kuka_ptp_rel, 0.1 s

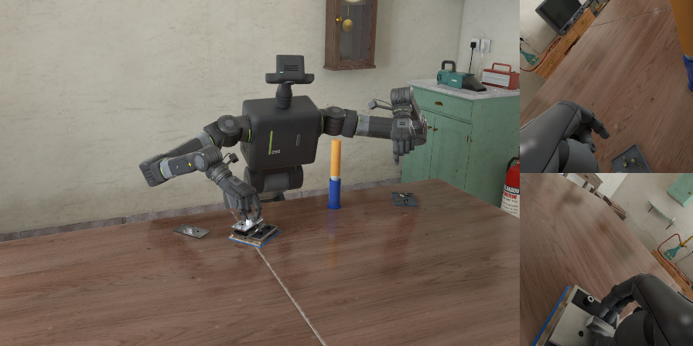R joints 66 65 -35 108 84 -61 -6, 570 -280 55, 17 13 -98, 77 61 21, 18, tips 15 31 124, 24 64 125, 7 64 125, -10 40 65, -21 40 58. L joints 85 65 -34 119 86 -92 19, 484 274 155, 1 0 -100, -88 47 0, 30, tips 15 -16 124, 15 -77 126, 6 -44 74, -10 -40 66, -22 -40 60. Torso joints 109. Base. Camera 1877 -649 671, -90 28 -33, 30 95 -2

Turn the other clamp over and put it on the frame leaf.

R: PTP_REL {A1 -2.11, A2 1.14, A3 1.12, A4 0.39, A5 1.54, A6 3.18, A7 -1.39}
R: GRIP(24.0)
R: SET_thumb({thumb_x 0.1, thumb_y -1.2, thumb_z 0.4})
R: SET_index({index_x 0.0, index_y 1.5, index_z 0.0})
L: GRIP(29.7)
